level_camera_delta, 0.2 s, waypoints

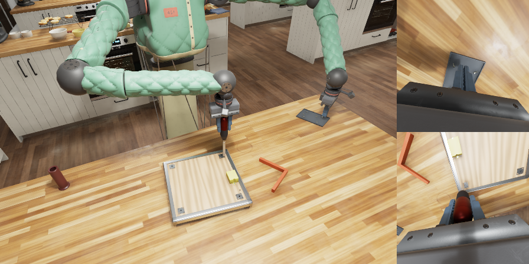R 64 621 778, 0 100 -1, -98 0 -20, 32. L 618 777 1047, 0 100 0, -65 0 -76, 2. Base. Camera 821, -4 63 77, 100 7 0

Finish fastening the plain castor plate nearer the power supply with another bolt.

R498500500501500500468 L500500500500500500498 B500500500
